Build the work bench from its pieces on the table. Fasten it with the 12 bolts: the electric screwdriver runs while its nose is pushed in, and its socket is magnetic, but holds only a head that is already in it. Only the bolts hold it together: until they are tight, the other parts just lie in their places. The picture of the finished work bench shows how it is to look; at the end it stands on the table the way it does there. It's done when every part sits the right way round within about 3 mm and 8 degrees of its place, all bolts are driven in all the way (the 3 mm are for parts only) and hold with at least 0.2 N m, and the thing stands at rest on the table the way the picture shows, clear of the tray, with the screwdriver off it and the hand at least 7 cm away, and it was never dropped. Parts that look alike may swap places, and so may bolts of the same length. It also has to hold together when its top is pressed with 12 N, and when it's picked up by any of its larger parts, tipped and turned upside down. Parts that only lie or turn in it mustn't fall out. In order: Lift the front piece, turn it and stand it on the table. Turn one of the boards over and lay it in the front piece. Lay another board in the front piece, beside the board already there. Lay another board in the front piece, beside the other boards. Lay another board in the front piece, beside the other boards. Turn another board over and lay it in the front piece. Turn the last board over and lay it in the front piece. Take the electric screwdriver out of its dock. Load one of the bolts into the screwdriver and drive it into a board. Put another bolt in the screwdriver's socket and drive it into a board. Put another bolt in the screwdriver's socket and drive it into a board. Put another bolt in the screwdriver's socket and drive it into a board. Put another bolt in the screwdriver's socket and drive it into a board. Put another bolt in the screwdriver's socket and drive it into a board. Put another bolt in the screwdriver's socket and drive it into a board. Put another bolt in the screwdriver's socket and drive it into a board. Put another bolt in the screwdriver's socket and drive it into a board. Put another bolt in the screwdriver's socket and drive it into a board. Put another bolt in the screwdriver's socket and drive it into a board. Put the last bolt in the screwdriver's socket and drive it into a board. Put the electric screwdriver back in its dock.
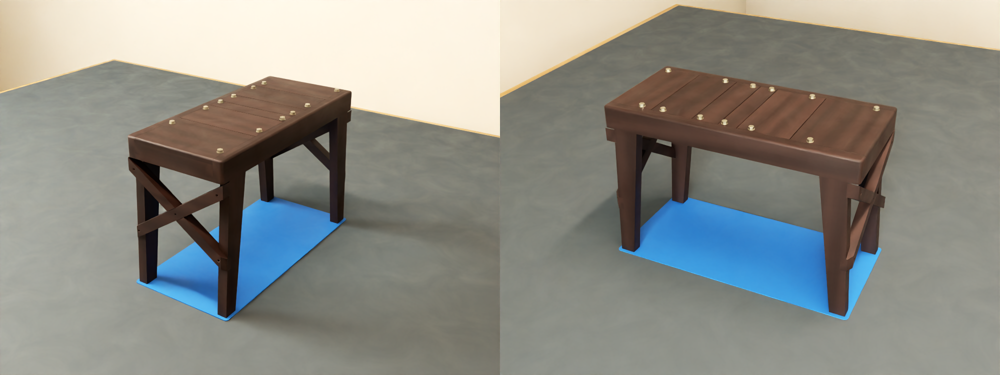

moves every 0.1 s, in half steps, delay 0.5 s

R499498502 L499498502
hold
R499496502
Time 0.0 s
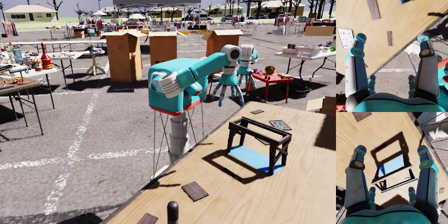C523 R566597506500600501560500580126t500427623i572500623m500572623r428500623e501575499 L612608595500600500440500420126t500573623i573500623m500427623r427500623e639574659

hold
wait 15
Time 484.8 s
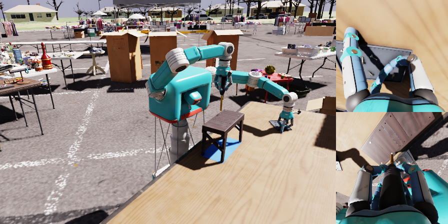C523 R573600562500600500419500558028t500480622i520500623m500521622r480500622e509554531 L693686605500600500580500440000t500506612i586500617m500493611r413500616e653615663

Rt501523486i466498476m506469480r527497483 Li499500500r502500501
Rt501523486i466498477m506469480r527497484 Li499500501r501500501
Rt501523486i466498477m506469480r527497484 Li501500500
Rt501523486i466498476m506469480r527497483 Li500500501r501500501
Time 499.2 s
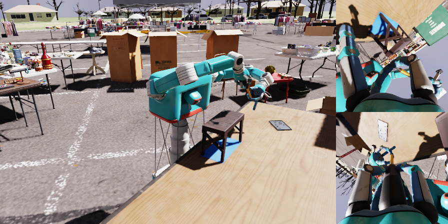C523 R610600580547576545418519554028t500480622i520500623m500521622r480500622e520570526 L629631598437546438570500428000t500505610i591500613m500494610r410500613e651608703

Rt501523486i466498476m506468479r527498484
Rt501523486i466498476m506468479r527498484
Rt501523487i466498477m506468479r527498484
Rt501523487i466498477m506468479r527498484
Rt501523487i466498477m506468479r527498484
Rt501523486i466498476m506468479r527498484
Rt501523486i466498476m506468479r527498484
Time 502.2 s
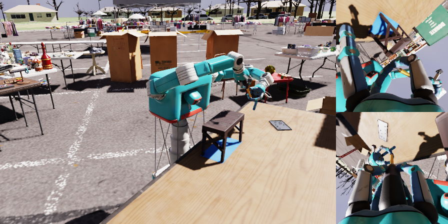C523 R610600580547576545418519554028t500480622i520500623m500521622r480500622e520570526 L629631598437546438570500428000t500505610i591500613m500494610r410500613e651608703

Rt501523487i466499477m506468479r527499484
Rt501523487i466499477m506468479r527499484
Rt501523486i466499476m506468479r527499484
Rt501523486i466499476m506468479r527499484
Rt501523487i466499477m506468479r527499484
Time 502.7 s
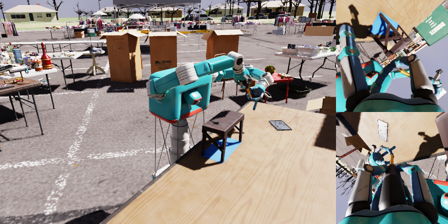C523 R610600580547576545418519554028t500480622i520500623m500521622r480500622e520570526 L629631598437546438570500428000t500505610i591500613m500494610r410500613e651608703

R497492500t501523487i466499477m506468479r527499484
R494490498t501523487i466499477m506468479r527499484
R489484495t501523487i466499477m506468479r527499484
R483478490t501523487i466499477m506468479r527499484
R476474482499500502500t501523487i466499477m506468479r527499484 L499494502
R473470476496500505500t501523487i466499477m506468479r527499484 L501492506
R472472470491500509500t501523487i466499477m506468479r527499484 L510492510501500498500
R474476468485502517500t501523487i466499477m506468479r527499484 L518494516505500494500
R473482466478502526500t501523487i466499477m506468479r527499484 L526498519509502484500
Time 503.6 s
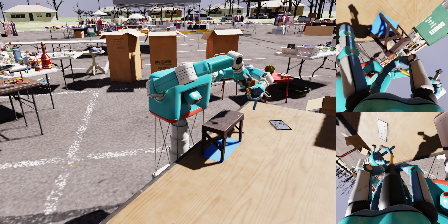C523 R609598579547576545418519555028t500480622i520500623m500521622r480500622e518570525 L629631598437546438570500428000t500505610i591500613m500494610r410500613e651608703

R472490460471504533500t501523487i466499477m506468479r527499484 L536506521516504475500
R473496453466504537500t501523487i466499477m506468479r527499484 L544520522525506466500r499500500
R471500444465506541500t501523487i466499477m506468479r527499484 L547534520529508457500t500502500i502500498m500499500r497500498
R469502438467508538500t501523486i466499476m506468479r527499484 L553544516532510452500t500504501i505500496m500497501r495500496
